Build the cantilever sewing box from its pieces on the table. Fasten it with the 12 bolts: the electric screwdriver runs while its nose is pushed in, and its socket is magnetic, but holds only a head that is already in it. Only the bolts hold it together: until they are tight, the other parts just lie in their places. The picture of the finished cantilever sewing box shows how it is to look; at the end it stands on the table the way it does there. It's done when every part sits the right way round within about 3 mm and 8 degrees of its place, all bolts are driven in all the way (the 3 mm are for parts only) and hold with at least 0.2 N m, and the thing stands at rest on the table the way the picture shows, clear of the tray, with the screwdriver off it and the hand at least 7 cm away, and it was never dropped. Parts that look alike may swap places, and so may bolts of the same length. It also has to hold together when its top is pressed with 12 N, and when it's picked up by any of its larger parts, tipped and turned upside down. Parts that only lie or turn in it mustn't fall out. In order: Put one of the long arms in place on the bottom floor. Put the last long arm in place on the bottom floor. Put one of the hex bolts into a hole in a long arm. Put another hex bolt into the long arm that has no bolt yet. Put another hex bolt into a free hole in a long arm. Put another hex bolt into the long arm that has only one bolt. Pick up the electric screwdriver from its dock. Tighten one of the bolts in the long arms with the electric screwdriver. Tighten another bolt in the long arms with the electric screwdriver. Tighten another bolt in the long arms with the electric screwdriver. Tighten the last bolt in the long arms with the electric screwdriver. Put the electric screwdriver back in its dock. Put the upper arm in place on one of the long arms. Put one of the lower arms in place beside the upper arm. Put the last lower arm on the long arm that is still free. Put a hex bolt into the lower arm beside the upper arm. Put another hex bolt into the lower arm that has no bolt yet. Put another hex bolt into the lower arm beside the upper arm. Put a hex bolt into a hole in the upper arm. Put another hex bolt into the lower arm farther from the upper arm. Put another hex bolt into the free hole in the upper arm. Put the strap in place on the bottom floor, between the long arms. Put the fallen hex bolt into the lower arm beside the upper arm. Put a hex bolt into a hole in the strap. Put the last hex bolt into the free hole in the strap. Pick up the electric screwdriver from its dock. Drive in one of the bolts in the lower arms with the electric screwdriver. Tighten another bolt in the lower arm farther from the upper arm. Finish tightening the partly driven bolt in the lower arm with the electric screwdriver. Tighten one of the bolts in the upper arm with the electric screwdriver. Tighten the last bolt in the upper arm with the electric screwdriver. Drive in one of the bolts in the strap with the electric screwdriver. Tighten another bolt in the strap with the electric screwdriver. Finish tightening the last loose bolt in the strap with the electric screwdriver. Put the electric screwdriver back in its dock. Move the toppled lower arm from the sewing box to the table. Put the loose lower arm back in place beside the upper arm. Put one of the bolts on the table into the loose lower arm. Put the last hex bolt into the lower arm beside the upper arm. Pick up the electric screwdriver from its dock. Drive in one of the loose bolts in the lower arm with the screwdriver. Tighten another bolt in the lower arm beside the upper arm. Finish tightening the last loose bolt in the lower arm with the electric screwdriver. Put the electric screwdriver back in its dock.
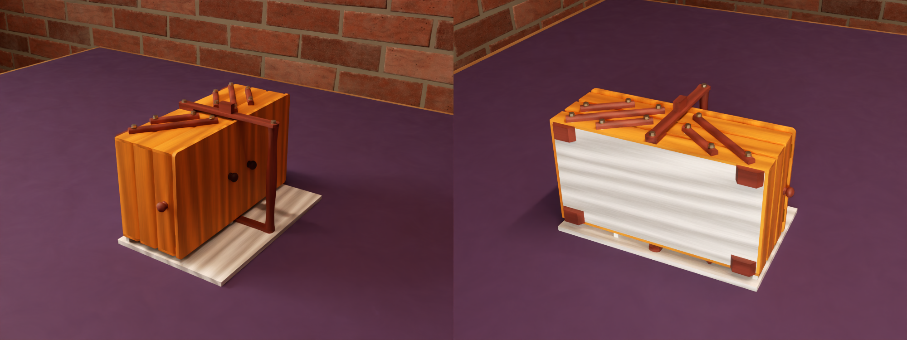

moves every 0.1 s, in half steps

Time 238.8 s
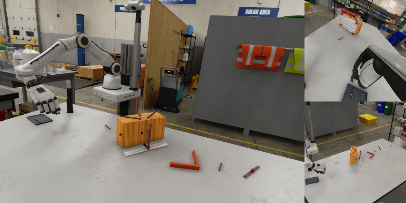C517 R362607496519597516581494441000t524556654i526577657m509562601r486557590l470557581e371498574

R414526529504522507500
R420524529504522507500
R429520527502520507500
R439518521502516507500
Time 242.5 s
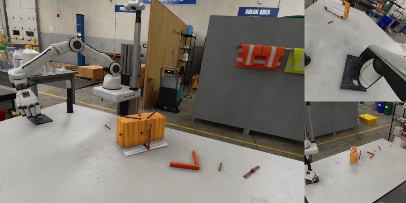C517 R332620505517597516563502422000t524553654i526581657m509562605r486557594l470556585e359505578

R485490488
R486494490
R491498496
hold
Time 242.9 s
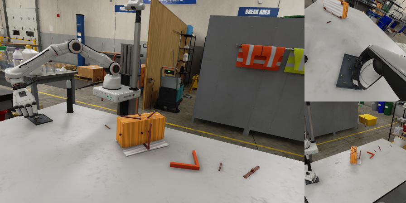C517 R329619502518597516563502422000t524553654i526581657m509562605r486557594l470556585e358508578

hold
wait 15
R503498503498498499500
R511500507495488495500
R515504512490480491500
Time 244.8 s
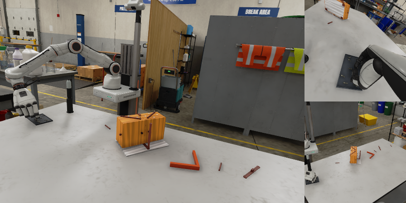C517 R330619503518597515566499425000t524553654i526581657m509562605r486557594l470556585e358508577

R515510512490480489500
R512514511492484492500
R505514505497492495500
R501508502
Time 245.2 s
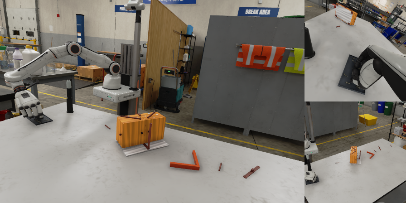C517 R332622505522597512574492433000t524553654i526581657m509562605r486557594l470556585e356513577

R501504502
R501500502
hold
Rt500499501
hold
Rt500501501i500497500
Rt500504500i500495500
